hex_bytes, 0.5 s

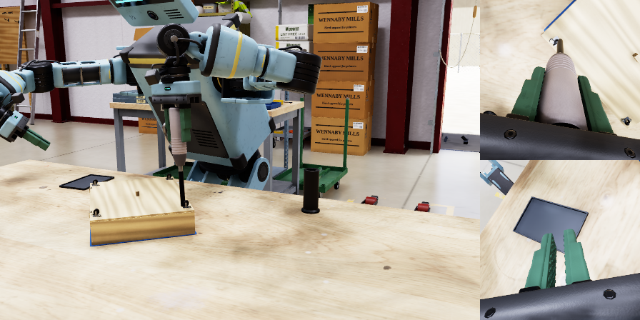R -577 269 1394, 74 63 26, 23 13 -97, 11. L -138 189 1068, 4 100 -7, -78 7 62, 33. Base. Camera 1168, 0 22 97, 100 1 0

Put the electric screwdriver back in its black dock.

800800800800800800E767FF8087E77E87FC7FDFE9800800800
